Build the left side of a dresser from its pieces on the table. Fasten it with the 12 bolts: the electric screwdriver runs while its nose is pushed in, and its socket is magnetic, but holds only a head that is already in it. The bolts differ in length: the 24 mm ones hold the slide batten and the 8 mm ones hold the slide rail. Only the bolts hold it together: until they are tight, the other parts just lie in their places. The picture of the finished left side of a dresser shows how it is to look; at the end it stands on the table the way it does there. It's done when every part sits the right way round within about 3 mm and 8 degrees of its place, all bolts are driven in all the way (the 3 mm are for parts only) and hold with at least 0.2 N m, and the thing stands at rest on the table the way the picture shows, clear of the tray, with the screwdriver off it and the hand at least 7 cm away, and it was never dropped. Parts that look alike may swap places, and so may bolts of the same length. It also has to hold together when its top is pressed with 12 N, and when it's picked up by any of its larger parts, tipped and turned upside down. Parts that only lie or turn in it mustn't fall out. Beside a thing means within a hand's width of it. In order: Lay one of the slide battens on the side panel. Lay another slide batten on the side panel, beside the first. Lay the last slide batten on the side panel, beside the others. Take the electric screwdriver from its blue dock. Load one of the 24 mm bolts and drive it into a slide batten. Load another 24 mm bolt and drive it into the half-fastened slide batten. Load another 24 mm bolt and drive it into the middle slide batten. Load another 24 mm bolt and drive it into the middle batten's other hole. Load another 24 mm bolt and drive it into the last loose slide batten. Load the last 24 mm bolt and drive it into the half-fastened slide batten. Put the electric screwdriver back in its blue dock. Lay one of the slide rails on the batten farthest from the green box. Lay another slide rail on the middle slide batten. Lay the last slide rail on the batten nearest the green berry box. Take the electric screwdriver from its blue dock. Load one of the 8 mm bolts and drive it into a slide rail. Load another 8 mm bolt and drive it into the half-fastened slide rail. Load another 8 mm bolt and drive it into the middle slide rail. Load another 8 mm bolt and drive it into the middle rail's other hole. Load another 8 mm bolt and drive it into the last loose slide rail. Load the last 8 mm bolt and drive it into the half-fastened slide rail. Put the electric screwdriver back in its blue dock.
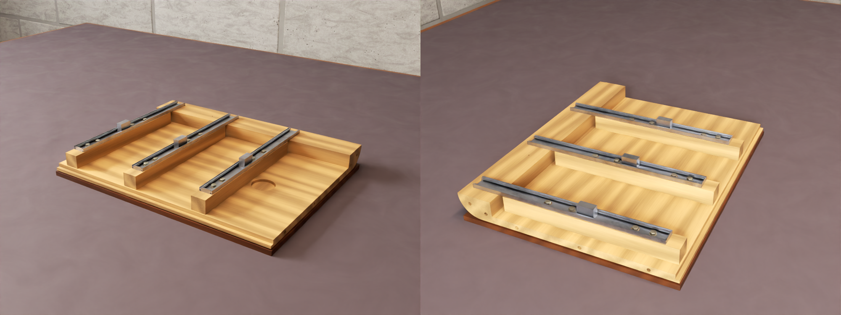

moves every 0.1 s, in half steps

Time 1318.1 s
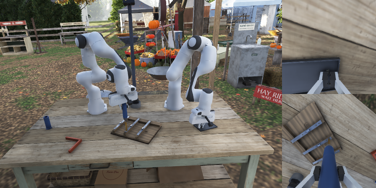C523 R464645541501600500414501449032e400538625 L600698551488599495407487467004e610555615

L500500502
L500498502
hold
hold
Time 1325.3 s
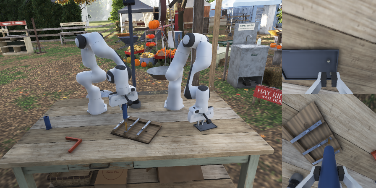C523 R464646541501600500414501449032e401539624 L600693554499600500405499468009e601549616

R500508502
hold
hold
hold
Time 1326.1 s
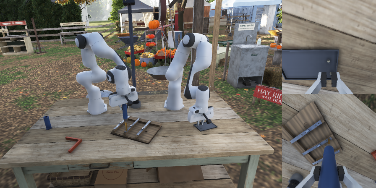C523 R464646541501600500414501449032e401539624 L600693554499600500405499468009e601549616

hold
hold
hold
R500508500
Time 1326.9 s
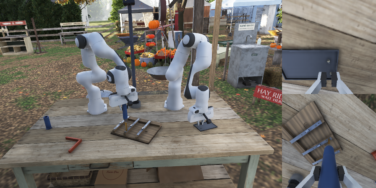C523 R464647541501600500414501449032e401539624 L600693554499600500405499468009e601549616

hold
R500508502
hold
hold
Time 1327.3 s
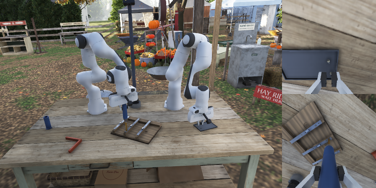C523 R464647541501600500414501449032e401539624 L600693554499600500405499468009e601549616

R500504502
R500498500
R500494500
hold
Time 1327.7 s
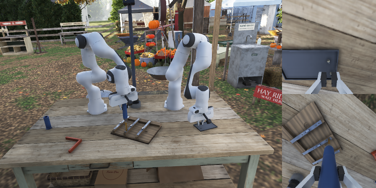C523 R464646541501600500414501449032e401539624 L600693554499600500405499468009e601549616

R500500500
R500502500
R500506502
R500508502
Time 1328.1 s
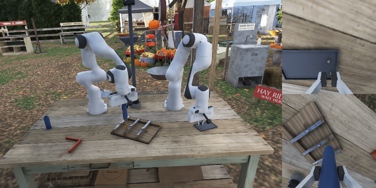C523 R464646541501600500414501449032e401539624 L600693554499600500405499468009e601549616

R500510502
R498510502
R498510502
hold
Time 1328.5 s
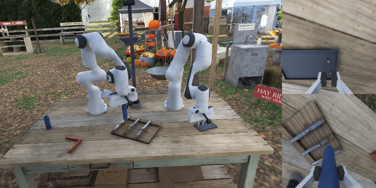C523 R464647541501600500415501448032e401539624 L600693554499600500405499468009e601549616

hold
R500508502
hold
hold
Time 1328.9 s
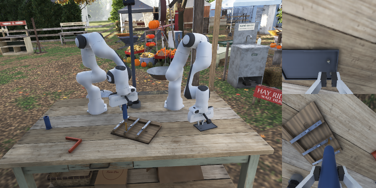C523 R464647541501600500414501449032e401539624 L600693554499600500405499468009e601549616

hold
hold
hold
hold
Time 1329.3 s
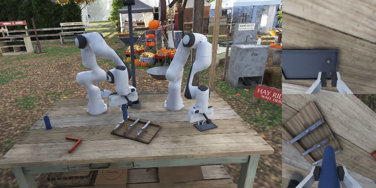C523 R464647541501600500414501449032e401539624 L600693554499600500405499468009e601549616

hold
hold
hold
hold
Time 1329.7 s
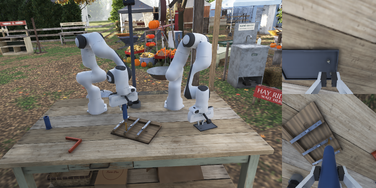C523 R464647541501600500414501449032e401539624 L600693554499600500405499468009e601549616

hold
hold
hold
hold
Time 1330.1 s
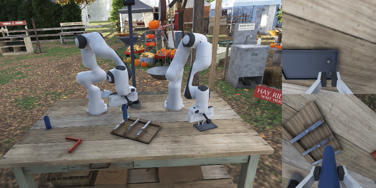C523 R464647541501600500414501449032e401539624 L600693554499600500405499468009e601549616

hold
hold
hold
hold
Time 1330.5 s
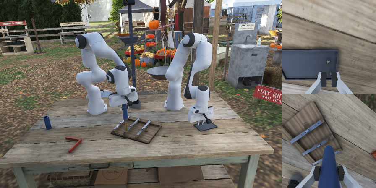C523 R464647541501600500414501449032e401539624 L600693554499600500405499468009e601549616

hold
hold
hold
hold
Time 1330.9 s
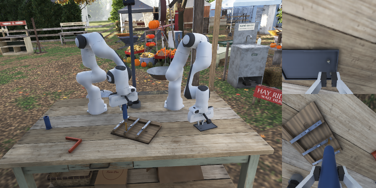C523 R464647541501600500414501449032e401539624 L600693554499600500405499468009e601549616

hold
hold
hold
hold
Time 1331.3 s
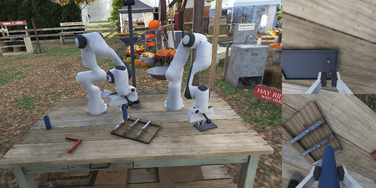C523 R464647541501600500414501449032e401539624 L600693554499600500405499468009e601549616

hold
hold
hold
hold
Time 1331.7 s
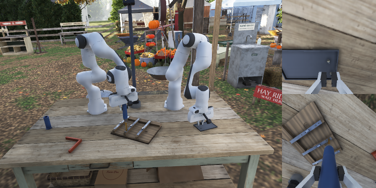C523 R464647541501600500414501449032e401539624 L600693554499600500405499468009e601549616

hold
hold
hold
hold
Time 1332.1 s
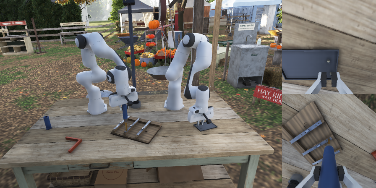C523 R464647541501600500414501449032e401539624 L600693554499600500405499468009e601549616

hold
hold
hold
hold
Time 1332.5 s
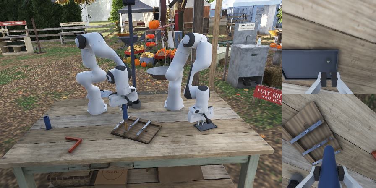C523 R464647541501600500414501449032e401539624 L600693554499600500405499468009e601549616

hold
hold
hold
hold
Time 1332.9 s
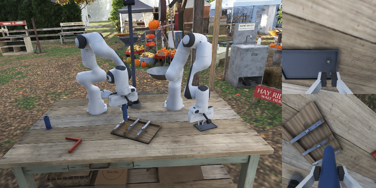C523 R464647541501600500414501449032e401539624 L600693554499600500405499468009e601549616

hold
hold
hold
hold
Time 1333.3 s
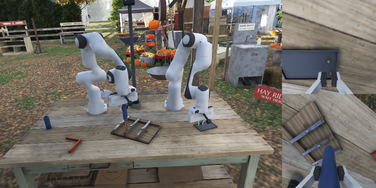C523 R464647541501600500414501449032e401539624 L600693554499600500405499468009e601549616

hold
hold
hold
hold
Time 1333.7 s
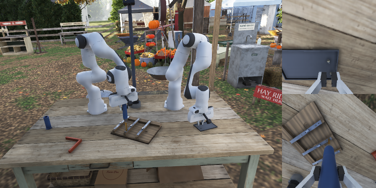C523 R464647541501600500414501449032e401539624 L600693554499600500405499468009e601549616

hold
hold
R500504502 L500502500
R500494502 L500510500500502498500
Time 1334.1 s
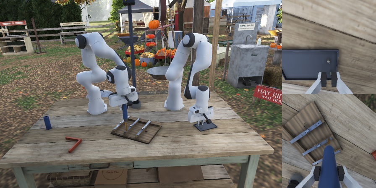C523 R464646541501600500414501449032e401539624 L600693554499600500405499468009e601549616

R500484502 L500518500
R500472502 L502524500
R500456500 L502520500
R500448498 L500514500
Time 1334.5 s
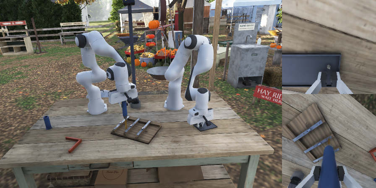C523 R464640541501600500414501449032e400538627 L600697554500600500405500469009e603552613

R498456498 L500510500
R500474498 L500508500
hold
R500498500 L500502500
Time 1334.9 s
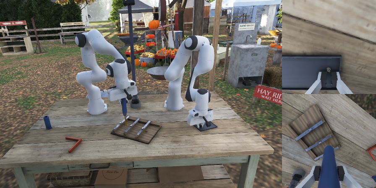C523 R464636541501600500414501449032e399537630 L600699554500600500405500469009e604553611

hold
L500502502
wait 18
L500502500
hold
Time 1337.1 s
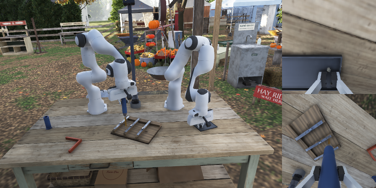C523 R464636541501600500414501449032e399537630 L600699554500600500405500469009e604553611

L500502500
hold
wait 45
R502496500 L500500500500500500491
R508486503
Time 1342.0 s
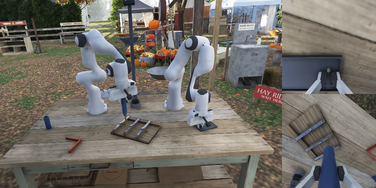C523 R464635541501600500414501449032e399537630 L600699554500600500405500469009e604553611

R518474504
R543462511
R569460516
R588460522
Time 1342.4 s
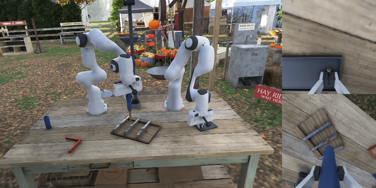C523 R475628544501600500414501449032e400537630 L600699554500600500405500469002e604553611

R594462523 L500498500
R598464525 L500486500500498500500
R596466523 L496472500502494500500
R596466523 L487460494506478505500
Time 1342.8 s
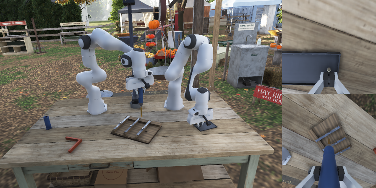C523 R493621548501600500414501449032e405540624 L600696554500600500406500467002e602551613

R598464525498500498500 L473456491513460508500
R600464525 L461462488519448510500
R598468523 L455470487523444511500
R590478520 L455476487525442509500
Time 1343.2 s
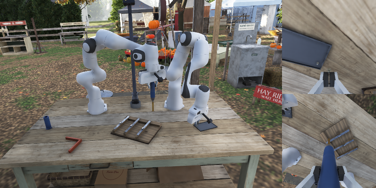C523 R516614554501600500414501449032e413544617 L591688551490599513427501432002e597547617

R578488519 L455478485527442507500
R551504514 L455482485530444505500
R525518507 L459486487530446503500
L461488488532446500500
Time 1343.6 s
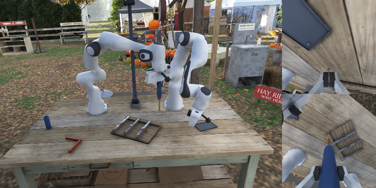C523 R526616557501600500414501449032e420549612 L582684548479594527461517409002e595547614

R502504500 L463488488534446498500
L463486490535448496500
L461488492537450494500
L461488492537450492500
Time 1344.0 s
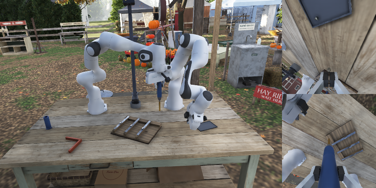C523 R526616556502600500414501449032e420549612 L574682546469586541500543410002e595550609

L462490494539450490500
L464488494540452488500
L464490496540454488500
L464490496542456487500
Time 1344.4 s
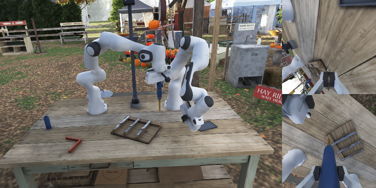C523 R526616557502600500414501449032e420549612 L566679545459575552534565432002e595554603

L462490498544456485500
L462490500544458481500
L462490502544460481500
L461490504545462479500
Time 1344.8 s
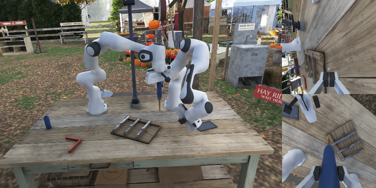C523 R526616557502600500414501449032e420549612 L559677545452564560557575466002e595558597

L459490503547464479500e500518478
L459490507547466477500
L459492509549468477500
L458490511549470475500
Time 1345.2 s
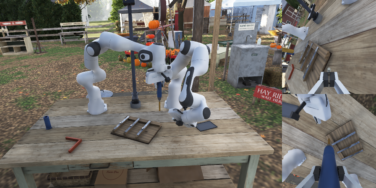C523 R526616557501600500414501449032e420549612 L549675547444549567575565515002e593561593

L458490515551472476500
L456490517551474474500
L456492519551476474500
L453490521551478474500
